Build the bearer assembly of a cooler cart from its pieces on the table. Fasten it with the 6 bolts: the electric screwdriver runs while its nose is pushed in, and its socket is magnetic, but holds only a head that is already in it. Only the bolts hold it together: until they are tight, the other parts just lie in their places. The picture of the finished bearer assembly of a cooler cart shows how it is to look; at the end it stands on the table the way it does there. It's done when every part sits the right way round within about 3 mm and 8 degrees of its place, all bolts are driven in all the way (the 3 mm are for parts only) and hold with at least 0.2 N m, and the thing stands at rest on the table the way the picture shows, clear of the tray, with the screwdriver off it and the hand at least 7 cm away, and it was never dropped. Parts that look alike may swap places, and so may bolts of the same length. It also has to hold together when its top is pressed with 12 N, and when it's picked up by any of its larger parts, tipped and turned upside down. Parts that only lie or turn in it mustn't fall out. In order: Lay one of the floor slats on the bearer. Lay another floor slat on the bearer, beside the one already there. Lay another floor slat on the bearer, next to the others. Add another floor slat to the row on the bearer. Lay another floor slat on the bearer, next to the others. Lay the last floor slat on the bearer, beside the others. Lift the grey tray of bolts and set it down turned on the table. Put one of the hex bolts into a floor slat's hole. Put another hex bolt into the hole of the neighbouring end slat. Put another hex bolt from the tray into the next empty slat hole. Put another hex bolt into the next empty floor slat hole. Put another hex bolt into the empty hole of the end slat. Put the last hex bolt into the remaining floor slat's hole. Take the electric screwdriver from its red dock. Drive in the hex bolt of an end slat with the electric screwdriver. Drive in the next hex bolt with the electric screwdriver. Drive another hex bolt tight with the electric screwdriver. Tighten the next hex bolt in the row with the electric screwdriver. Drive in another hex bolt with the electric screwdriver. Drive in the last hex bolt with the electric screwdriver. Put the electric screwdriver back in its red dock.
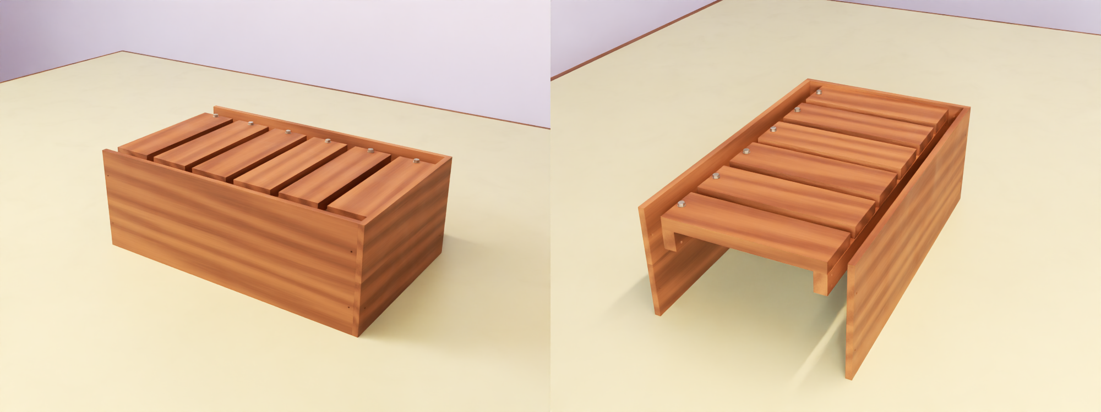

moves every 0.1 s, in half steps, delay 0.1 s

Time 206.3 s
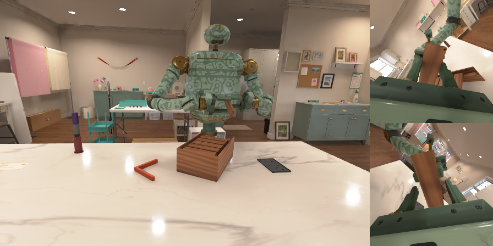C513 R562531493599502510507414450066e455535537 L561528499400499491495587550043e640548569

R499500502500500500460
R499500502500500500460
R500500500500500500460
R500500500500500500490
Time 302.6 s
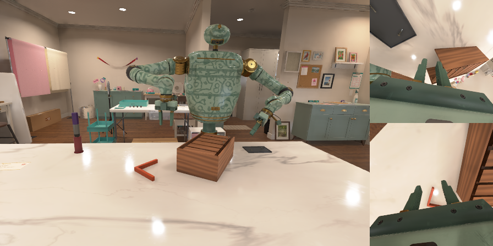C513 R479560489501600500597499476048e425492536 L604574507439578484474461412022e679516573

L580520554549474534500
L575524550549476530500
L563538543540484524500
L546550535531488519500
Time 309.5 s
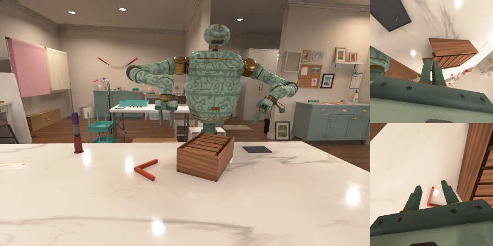C513 R479560489500600500597500476048e425492536 L595553497447582478460453422006e676513559

L418500434463530462500
L419502432465530458500
L422500436467530457500
L423504438470530456500
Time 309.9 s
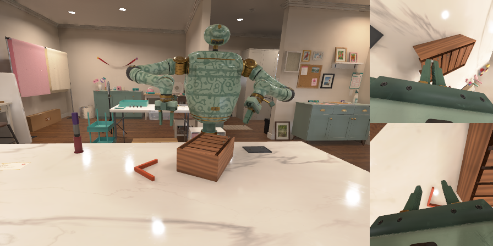C513 R479560489500600500597500476048e425492536 L577553482466588466430452447006e657519538

L423512438474530456500
L425520439477532455500
L427526440479532455500
L430536443482530457500
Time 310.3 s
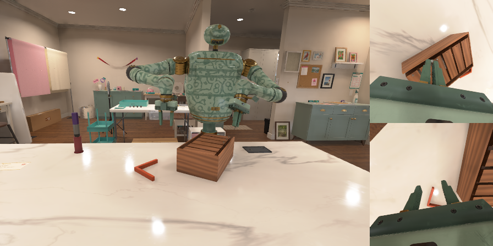C513 R479560489500600500597500476048e425492536 L563557471484589457410469470006e634518523

L437542448486526458500
L446542458488522463500
L455542466492518471500
L472538478495514481500
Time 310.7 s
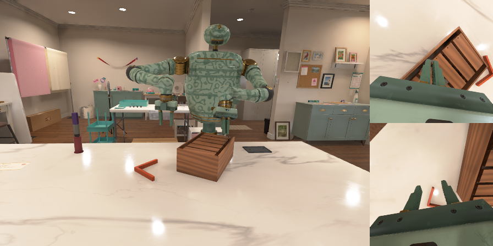C513 R479560489500600500597500476048e425492536 L550565460501586449401494489006e613516518

L487530489498508489500
L497522497500504496500
L500516500
hold
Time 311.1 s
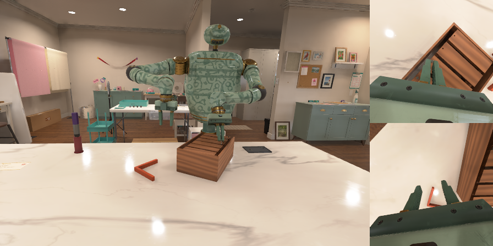C513 R479560489500600500597500476048e425492536 L547570457504585448400501494006e609516519

hold
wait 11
L499500502
hold
L499502502
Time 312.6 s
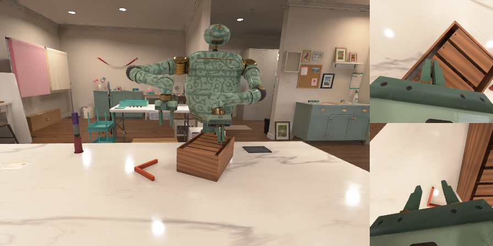C513 R479560489500600500597500476048e425492536 L547571457504585448400501494006e609517519

L499502502497500501500
L500504504
L501506503
L500506500
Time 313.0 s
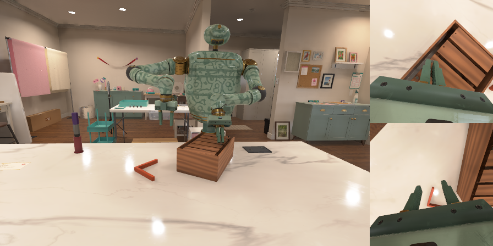C513 R479560489500600500597500476048e425492536 L547572458504585447400500494006e609517519

L500504500
hold
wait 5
L500500500
L500502500
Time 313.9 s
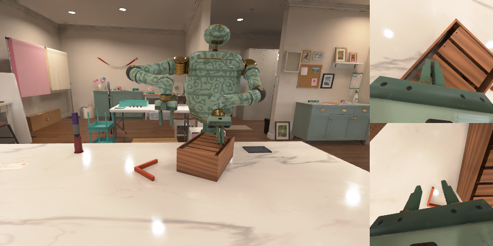C513 R479560489500600500597500476048e425492536 L547573458504585447400500494006e609518519

L499504502
L499504502500500500514
L499502502500500500507
hold
